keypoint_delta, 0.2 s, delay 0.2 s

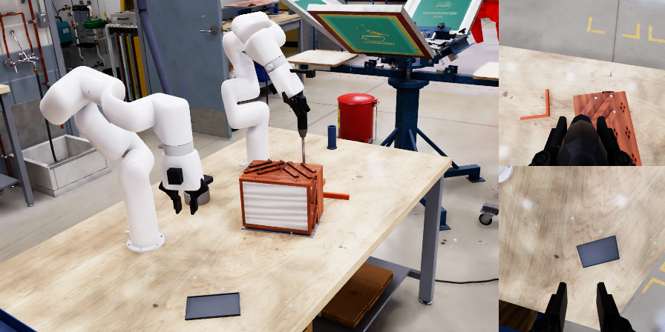R -209 617 1229, 0 100 0, 97 0 -23, 34. L 135 506 1660, 45 86 -24, -46 -1 -89, 34. Camera 907, -3 39 92, 100 7 0

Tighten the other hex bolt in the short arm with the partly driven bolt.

R500500500 L499503500517501532485500471
